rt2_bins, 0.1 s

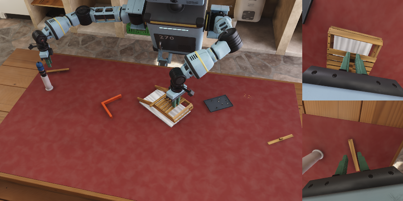R 332 -800 78, 0 0 -100, -94 -35 0, 30. L 544 82 98, 0 -1 -100, 83 -56 0, 17. Base. Camera 1556 206 1241, -65 -17 -74, -22 97 -3

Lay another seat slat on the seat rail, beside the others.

0 128 128 128 128 128 128 186 128 128 128 128 128 128 182 128 128 128
